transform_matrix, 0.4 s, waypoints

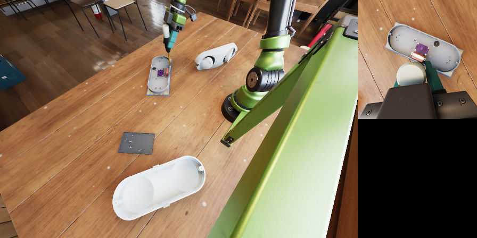R 457 13 183, 10 43 -90, 96 -29 -3, 34. Camera 21 451 527, 30 -36 -88, -77 -64 0
matrix: 0.278 0.955 0.102 0.457 0.855 -0.294 0.427 0.013 0.437 -0.031 -0.899 0.183; gripper: 0.034

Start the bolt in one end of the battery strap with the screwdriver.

matrix: 0.233 0.965 0.119 0.462 0.851 -0.262 0.456 0.005 0.471 -0.005 -0.882 0.181; gripper: 0.000
